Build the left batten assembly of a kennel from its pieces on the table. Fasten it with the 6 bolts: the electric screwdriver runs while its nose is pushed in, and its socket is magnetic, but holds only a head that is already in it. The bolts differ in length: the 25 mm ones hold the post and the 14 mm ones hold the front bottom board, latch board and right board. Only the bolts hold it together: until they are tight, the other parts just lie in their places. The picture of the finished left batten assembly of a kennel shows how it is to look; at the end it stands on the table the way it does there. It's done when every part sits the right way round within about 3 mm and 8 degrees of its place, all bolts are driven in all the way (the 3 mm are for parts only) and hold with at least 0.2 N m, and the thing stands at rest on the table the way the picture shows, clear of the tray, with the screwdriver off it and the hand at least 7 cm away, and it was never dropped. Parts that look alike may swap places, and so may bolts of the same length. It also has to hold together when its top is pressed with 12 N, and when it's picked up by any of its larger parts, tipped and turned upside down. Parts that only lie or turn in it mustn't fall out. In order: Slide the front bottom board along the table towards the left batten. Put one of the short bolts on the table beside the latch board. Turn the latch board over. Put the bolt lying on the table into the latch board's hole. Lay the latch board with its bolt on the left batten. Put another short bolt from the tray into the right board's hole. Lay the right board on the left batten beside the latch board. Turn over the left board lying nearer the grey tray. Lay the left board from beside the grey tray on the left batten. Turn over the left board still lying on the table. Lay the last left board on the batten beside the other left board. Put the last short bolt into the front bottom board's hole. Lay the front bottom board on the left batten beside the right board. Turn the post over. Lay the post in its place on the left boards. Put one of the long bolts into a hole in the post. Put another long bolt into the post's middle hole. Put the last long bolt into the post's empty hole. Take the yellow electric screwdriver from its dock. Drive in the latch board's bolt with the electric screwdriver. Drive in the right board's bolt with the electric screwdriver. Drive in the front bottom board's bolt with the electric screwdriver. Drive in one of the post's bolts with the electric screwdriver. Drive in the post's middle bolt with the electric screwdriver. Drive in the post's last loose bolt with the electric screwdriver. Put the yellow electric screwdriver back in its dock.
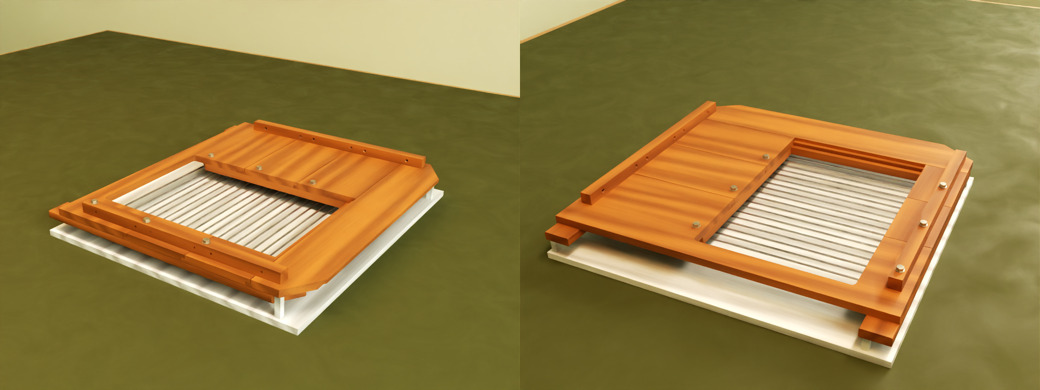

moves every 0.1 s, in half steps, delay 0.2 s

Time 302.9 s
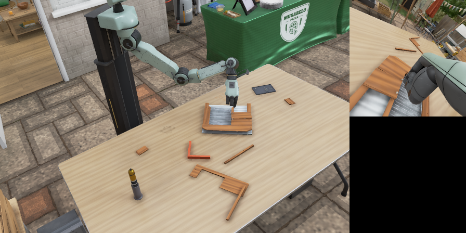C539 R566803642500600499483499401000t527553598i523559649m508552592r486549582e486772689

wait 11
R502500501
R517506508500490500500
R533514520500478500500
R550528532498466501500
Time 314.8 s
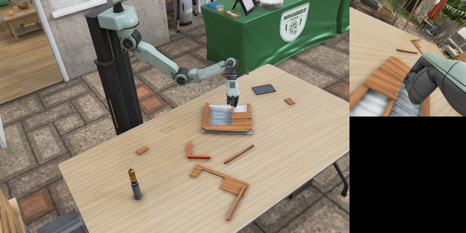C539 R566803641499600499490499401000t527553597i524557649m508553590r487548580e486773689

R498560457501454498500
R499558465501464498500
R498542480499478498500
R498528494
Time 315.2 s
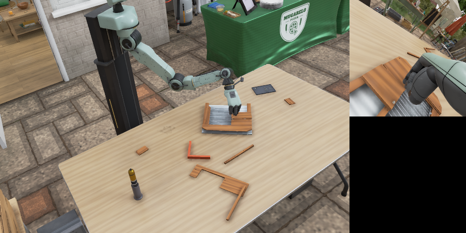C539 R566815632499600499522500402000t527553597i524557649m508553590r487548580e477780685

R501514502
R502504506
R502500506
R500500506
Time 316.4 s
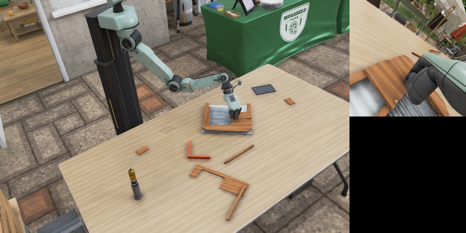C539 R567820632500600499528499404000t527552597i524557649m508553590r487548580e474783685

R520482519
R541488545
R557494563
R563498570
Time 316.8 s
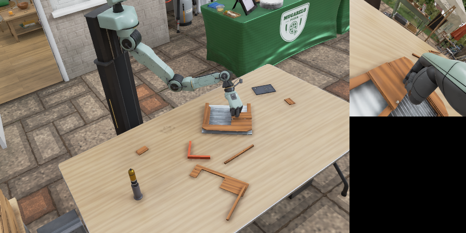C539 R570817635500600499528499404000t527553597i524557649m508553590r487548580e476782685

R559502564
R549508557
R531516535
R512522513
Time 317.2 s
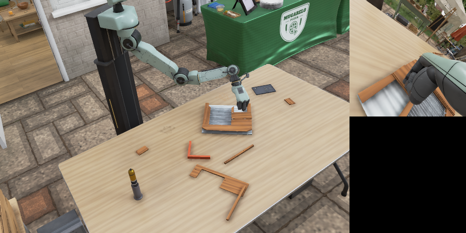C539 R581817648500600499528499404000t527553597i524557649m508553590r487548580e485774691

R501522502
R499518498
R499510496
R499502496
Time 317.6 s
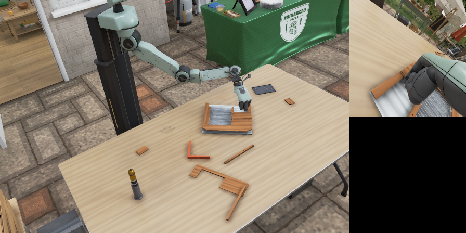C539 R585822653500600499528499404000t527553597i524557649m508553590r487548580e488771693

R498500494
R498500494
R498500494
R498500494
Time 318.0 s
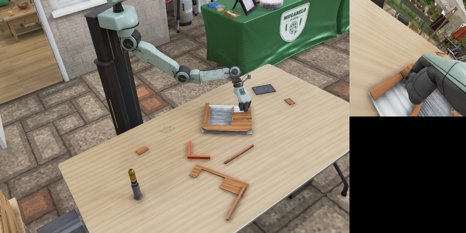C539 R585823652500600499528499404000t527553597i524557649m508553590r487548580e488771693

R498500494
hold
hold
hold
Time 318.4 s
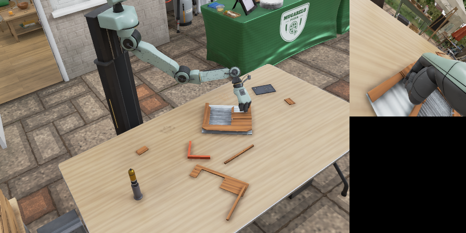C539 R585823651500600499528499404000t527553597i524557649m508553590r487548580e487771692

R501494504
R502488508
R500480506
R496470501500502500500
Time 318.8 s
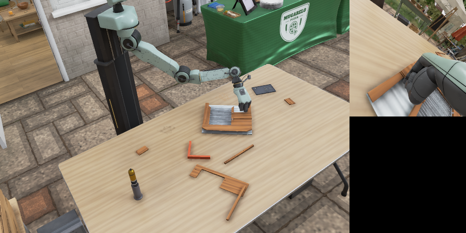C539 R585822651500600499528499404000t527553597i524557649m508553590r487548580e487771692

R479460491500514500500
R457452479500530500500
R439448469500540500500
R432446465501546502500
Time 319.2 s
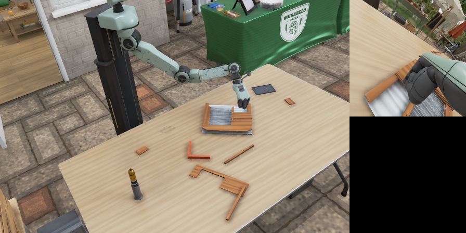C539 R583816651500600499523499403000t527553597i524557649m508553590r487548580e487772693

R439454469501540502500
R454466477501530502500
R474482489501518502500
hold
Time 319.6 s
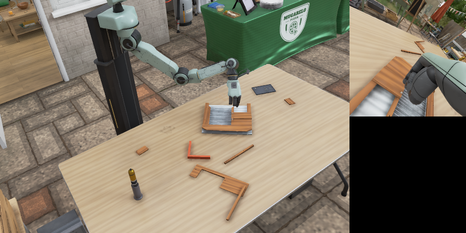C539 R569804643501600499490499400000t527553597i524557649m508553590r487548580e486773690

R499498498
hold
hold
hold
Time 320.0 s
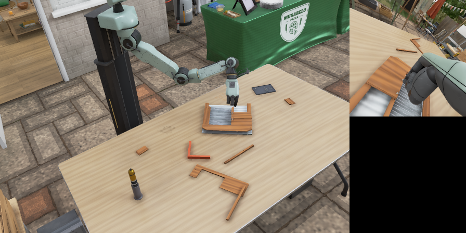C539 R567802642500600499485499401000t527553597i524557649m508553590r487548580e486772689

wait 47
R499502496
R498514484
R496530470501502502500
R496550455
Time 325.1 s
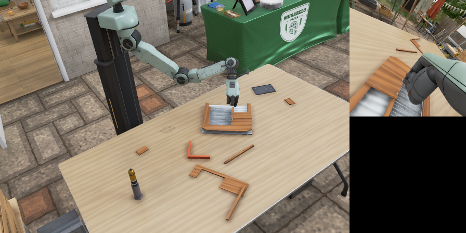C539 R567802642500600499485499401000t527553597i524557649m508553590r487548580e486772689

R499562451
R498560463
R498546480
R498526492
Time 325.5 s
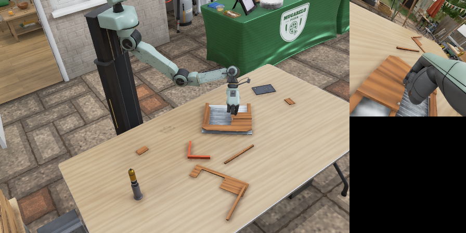C539 R566814632499600500484499401000t527553597i524557649m508553590r487548580e485772685

R498512501
R501506504
R502502506
R500500506
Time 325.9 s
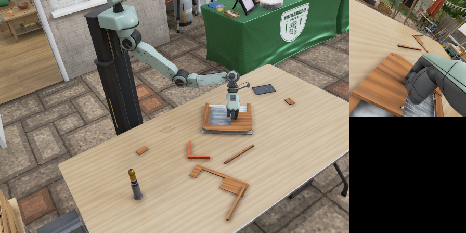C539 R566820631499600499484499401000t527553597i524557649m508553590r487548580e484773684

R500500506
R501500504
R501500504
R501500504
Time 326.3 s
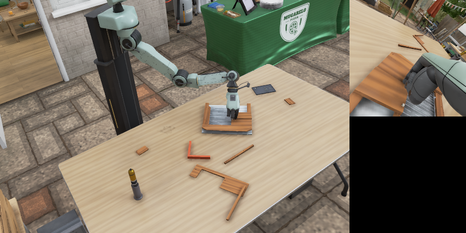C539 R566820632499600499484499401000t527553597i524557649m508553590r487548580e484774685

R501500504i499501500
hold
R500498500
R499496496i499503501
